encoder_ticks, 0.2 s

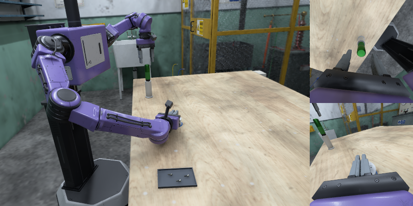R joints 50 46 101 76 6 -60 80, 543 -98 46, 15 98 -11, 99 -15 0, 6. L joints 137 69 60 139 -36 -106 -134, 334 213 227, 0 0 -100, -80 -60 0, 58. Torso joints 700. Camera 683 -969 469, -24 89 -38, 97 24 -5
2618,2577,3193,2909,2113,1367,2953,6,3602,2828,2727,3628,1641,847,518,58,700

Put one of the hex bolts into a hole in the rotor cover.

2618,2574,3192,2903,2115,1363,2953,0,3602,2828,2727,3628,1641,847,518,58,700
